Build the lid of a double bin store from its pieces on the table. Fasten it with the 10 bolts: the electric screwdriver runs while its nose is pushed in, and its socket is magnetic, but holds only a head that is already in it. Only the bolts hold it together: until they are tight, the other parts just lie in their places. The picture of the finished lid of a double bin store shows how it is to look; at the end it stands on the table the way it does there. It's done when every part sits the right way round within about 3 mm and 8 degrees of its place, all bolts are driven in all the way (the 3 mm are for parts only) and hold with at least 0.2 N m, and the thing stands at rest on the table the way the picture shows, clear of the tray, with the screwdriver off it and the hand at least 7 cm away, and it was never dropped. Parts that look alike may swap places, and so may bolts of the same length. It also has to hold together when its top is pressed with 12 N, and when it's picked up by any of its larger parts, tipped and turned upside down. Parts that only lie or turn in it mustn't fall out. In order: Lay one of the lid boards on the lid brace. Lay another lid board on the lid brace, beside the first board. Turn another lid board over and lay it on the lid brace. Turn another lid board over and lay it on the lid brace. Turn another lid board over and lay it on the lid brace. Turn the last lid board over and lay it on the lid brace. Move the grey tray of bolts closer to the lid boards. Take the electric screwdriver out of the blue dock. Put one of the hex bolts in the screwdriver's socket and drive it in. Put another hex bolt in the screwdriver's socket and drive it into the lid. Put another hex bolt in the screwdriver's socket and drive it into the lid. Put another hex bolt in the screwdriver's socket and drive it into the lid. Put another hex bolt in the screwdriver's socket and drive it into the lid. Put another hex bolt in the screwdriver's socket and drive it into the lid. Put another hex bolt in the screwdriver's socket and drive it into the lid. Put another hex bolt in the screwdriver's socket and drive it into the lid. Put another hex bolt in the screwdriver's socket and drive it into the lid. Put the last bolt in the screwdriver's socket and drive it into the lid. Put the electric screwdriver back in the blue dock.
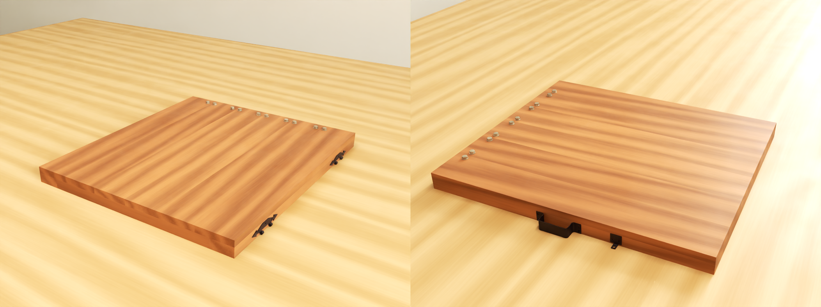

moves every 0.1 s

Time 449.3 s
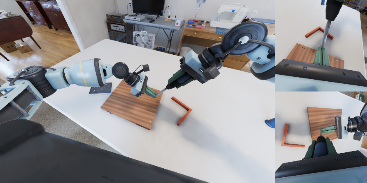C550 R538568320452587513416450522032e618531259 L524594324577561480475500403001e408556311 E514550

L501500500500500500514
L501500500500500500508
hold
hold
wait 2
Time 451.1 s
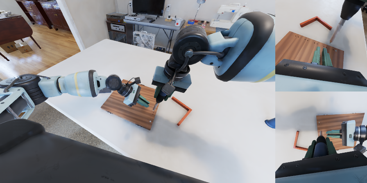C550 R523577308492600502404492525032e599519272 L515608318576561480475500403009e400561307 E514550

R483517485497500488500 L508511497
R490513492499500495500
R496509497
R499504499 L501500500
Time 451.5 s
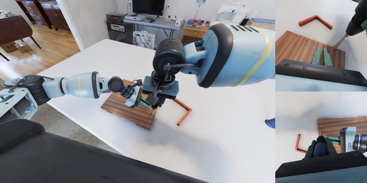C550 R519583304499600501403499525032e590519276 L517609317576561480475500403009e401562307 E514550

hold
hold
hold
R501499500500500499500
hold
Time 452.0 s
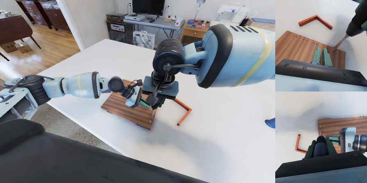C550 R519583304500600500403500525032e590519276 L517609317576561480475500403009e402562307 E514550

hold
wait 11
R499501498
R499504494
R499506493
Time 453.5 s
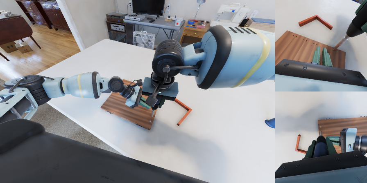C550 R519584303500600500403500525032e590519276 L517609317576561480475500403009e402562307 E514550

R500505496
R500504498
R500502500
R499501500
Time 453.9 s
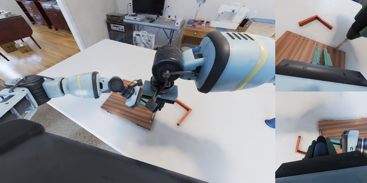C550 R519585302500600501403500525032e591520277 L517609317576561480475500403009e402562307 E514550

R498501499
R499501499
R502501499
R502502500
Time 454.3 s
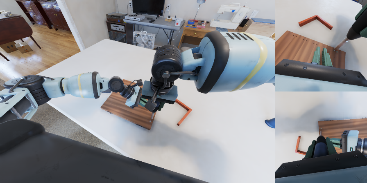C550 R519585302500600501403500525032e591520276 L517609317576561480475500403009e402562307 E514550

R500502502
R499502501
R499502499500500500500
hold
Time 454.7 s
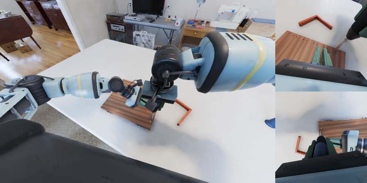C550 R518586302500600501403500525032e591520277 L517609317576561480475500403009e402562307 E514550

R501502501
hold
R499502501
R498502500
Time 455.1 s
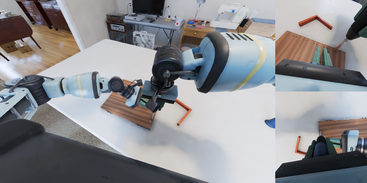C550 R518586302500600500403500525032e591521277 L517609317576561480475500403009e402562307 E514550

R500502499
hold
R500503500
hold
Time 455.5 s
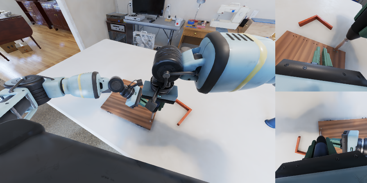C550 R518586302500600501403500525032e591521277 L517609317576561480475500403009e402562307 E514550

hold
R500503500
hold
hold
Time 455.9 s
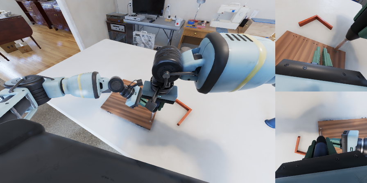C550 R518586302500600501403499525032e591521277 L517609317576561480475500403009e402562307 E514550

hold
hold
hold
hold
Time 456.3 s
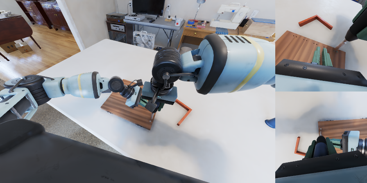C550 R518587302500600500403499525032e591521277 L517609317576561480475500403009e402562307 E514550

R500497500
R500496500
R500496500
hold
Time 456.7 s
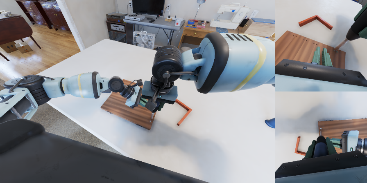C550 R518586302500600500403500525032e591521277 L517609317576561480475500403009e402562307 E514550

hold
R501500500
R500500499
R500500499
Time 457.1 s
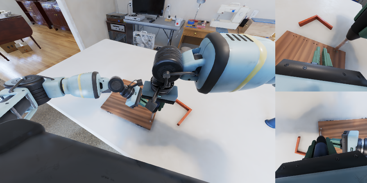C550 R518586302500600500403499525032e591521277 L517609317576561480475500403009e402562307 E514550

R501500500
R502500501
R500499501
R497499500
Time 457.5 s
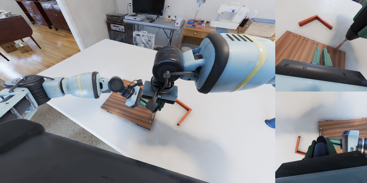C550 R518586302499600500403499525032e591521277 L517609317576561480475500403009e402562307 E514550

R499499498
R502499498
R502499501
R500499503
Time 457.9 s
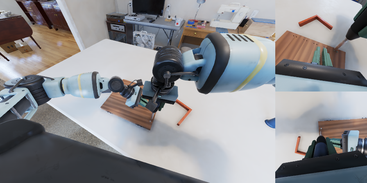C550 R519586302500600500403499525032e591521277 L517609317576561480475500403009e402562307 E514550

R499499500
R499499498
R500499499
R502500500
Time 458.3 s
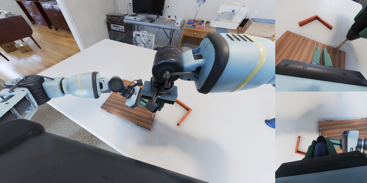C550 R518586302500600501403500525032e591521277 L517609317576561480475500403009e402562307 E514550

R501501500
R500501500
hold
R500500500
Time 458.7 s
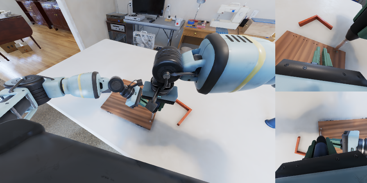C550 R519586302500600500403499525032e591521277 L517609317576561480475500403009e402562307 E514550

hold
hold
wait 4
R500500500 L500502500
R500503500 L500507500
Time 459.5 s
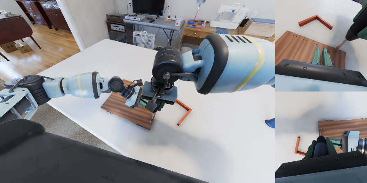C550 R518587302500600500403499525032e591521277 L517609317576561480475500403009e402562307 E514550

R500505500 L500511500
R501505499 L500511500
R501505499 L500508499
R501507499 L500506499
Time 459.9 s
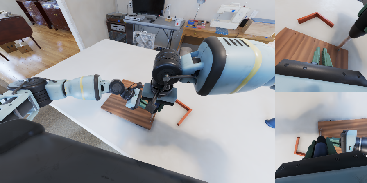C550 R518588302499600501403499525032e591522277 L517613317576561480475500403009e402565306 E514550

R501507500 L500505500
R501506500
L500502500
hold
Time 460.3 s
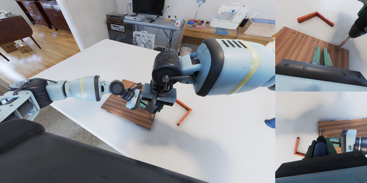C550 R518589302499600501403499525032e591523277 L517614317577561480475500403009e402566306 E514550

R501506500
hold
hold
hold
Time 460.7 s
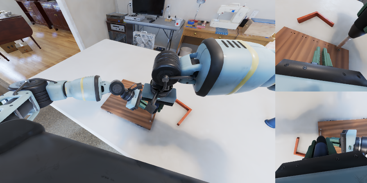C550 R518589302499600501403499525032e591523277 L517614317577561480475500403009e402566306 E514550

hold
hold
hold
R501505499
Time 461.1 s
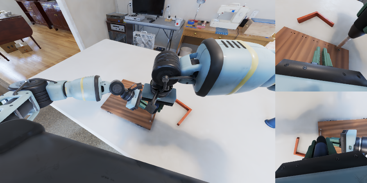C550 R518589302499600501403499525032e591523277 L517614317577561480475500403009e402566306 E514550

hold
hold
R500505500499500499500
R500506500
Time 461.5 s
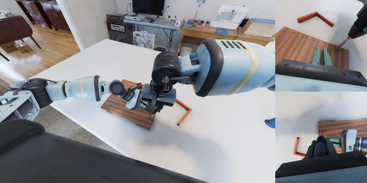C550 R518589302500600501403499525032e591523277 L517614317577561480475500403009e402566306 E514550

R501506500
hold
hold
hold
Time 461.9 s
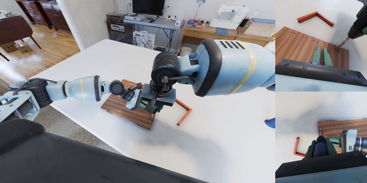C550 R518590302500600501403499525032e591523277 L517614317577561480475500403009e402566306 E514550

hold
R501506499
hold
hold
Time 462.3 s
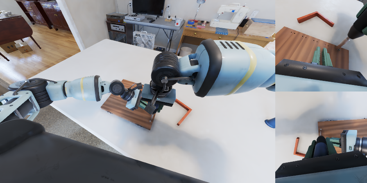C550 R518590302500600501403499525032e591523277 L517614317577561480475500403009e402566306 E514550

hold
R501506500
hold
hold
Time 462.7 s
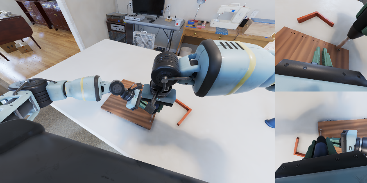C550 R518590302500600501403500525032e591523277 L517614317577561480475500403009e402566306 E514550

hold
hold
hold
hold
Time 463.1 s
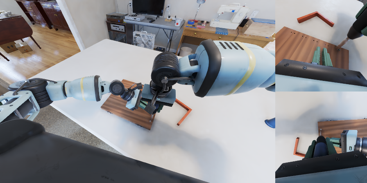C550 R518590302500600501403500525032e591523277 L517614317577561480475500403009e402565306 E514550

hold
hold
hold
hold
